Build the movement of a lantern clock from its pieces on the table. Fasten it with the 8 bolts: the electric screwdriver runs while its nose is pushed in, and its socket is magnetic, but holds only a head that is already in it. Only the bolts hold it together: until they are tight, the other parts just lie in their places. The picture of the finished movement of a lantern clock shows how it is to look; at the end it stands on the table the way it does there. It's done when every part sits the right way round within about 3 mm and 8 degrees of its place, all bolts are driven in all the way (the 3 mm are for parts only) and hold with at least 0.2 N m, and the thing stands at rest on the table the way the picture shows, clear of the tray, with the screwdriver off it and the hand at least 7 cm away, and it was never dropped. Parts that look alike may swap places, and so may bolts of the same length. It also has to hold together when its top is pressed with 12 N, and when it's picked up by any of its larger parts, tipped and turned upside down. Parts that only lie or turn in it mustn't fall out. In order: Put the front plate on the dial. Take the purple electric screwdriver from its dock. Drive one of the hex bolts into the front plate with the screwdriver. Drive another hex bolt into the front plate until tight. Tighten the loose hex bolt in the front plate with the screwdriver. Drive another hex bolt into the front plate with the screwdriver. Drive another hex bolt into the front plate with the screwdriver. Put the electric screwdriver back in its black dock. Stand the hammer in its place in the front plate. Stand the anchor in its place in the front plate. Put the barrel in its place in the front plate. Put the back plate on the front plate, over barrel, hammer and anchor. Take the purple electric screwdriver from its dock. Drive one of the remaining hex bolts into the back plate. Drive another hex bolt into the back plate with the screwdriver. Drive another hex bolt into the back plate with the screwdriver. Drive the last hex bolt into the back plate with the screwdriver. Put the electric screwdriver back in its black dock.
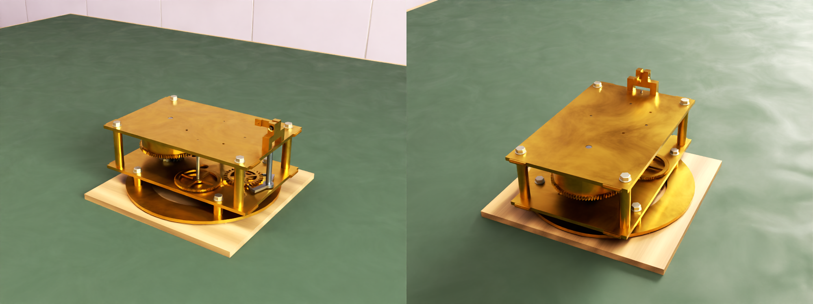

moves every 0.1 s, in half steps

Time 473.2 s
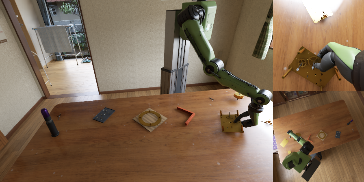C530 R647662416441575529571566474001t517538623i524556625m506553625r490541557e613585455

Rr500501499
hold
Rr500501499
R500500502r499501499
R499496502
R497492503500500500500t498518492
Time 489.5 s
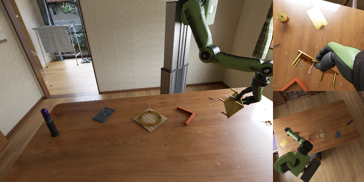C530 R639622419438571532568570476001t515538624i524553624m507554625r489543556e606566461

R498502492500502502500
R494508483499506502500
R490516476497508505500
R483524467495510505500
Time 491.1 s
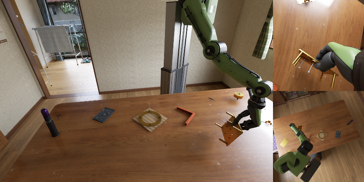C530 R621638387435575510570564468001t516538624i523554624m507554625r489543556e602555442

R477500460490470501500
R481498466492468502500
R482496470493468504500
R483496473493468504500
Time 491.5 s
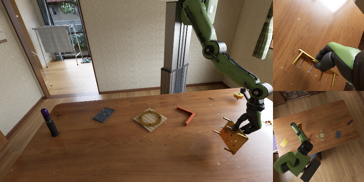C530 R617639378434575491575563481001t516538624i523554624m507554625r489543556e601554440

R483496475495470503500
R484496479495470505500
R485496481496468507500
R486498487498468507500
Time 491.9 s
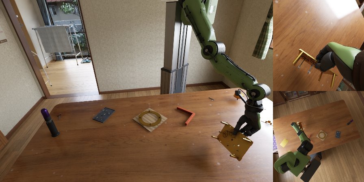C530 R614639373436572474575566497001t516538624i523554624m507554625r489543556e599555440

R487498489498470509500t500516494
R488500493500470508500
R488500495500470508500
R491500498500468508500
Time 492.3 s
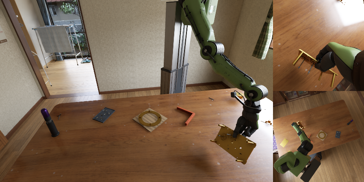C530 R612640371440569460571570513001t515538624i523554624m507554625r489543556e598555440

R490502501502470510500
R491502504502470510500
R491502506504470509500
R494502508504470509500
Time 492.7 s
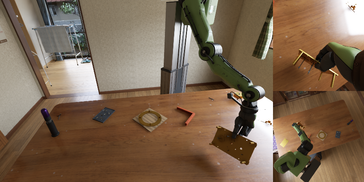C530 R611641371446567449561573530001t515538624i523554624m507554625r489543556e597557442

R496500507504470509500
R495500512504470509500
R495500514504470509500
R496502516504470509500
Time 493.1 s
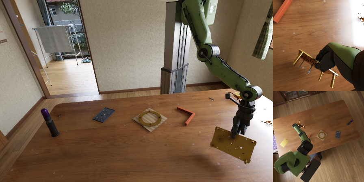C530 R611642372454566440548575545001t515538624i523554624m507554625r489543556e595559444

R497500513506470509500
R500498515506470509500
R502494514504470507500
R503492518504470507500
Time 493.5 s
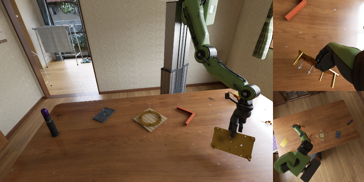C530 R612642375464566434533575557001t515538624i523554624m507554625r489543556e594562448

R503488518504470507500
R506484517501468506500
R508480516499468504500
R510472516499468504500
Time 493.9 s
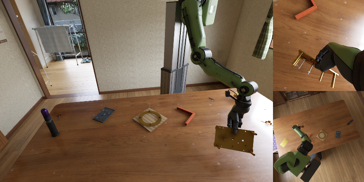C530 R615639378478566428516575564001t515538624i523554624m507554625r489543556e591566453

R511464518497470503500
R511458520494470501500
R510454524492470502500
R511448526492470500500
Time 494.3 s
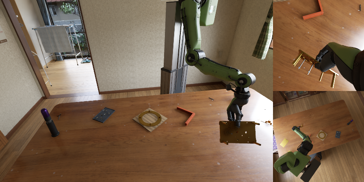C530 R618631382494564423501577564001t515538624i523554624m507554625r489543556e586570461

R509446527492472500500i499494497
R508448525492474500500
R505454521492476500500
R503462520492480500500t500516494
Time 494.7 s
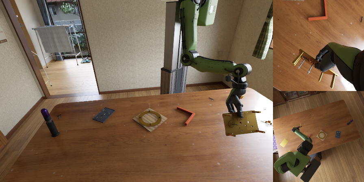C530 R621621387509560421489580559001t515538624i523554624m507554625r489543556e580573468

R502470516494486500500
R501478512496490501500
R501484506496494501500
hold
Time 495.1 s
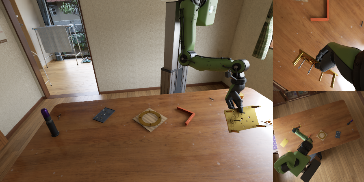C530 R622618389515558420486581557001t515538624i523554624m507554625r489543556e578574471

hold
R498496500498500500500
hold
R499496502
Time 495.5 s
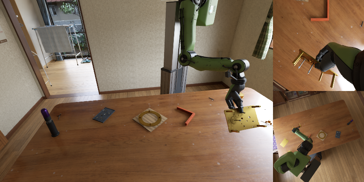C530 R622617389515558420485581557001t515538624i523554624m507554625r489543556e578574471

hold
Ri499494498
R498496500498500499500t499516494
hold
hold
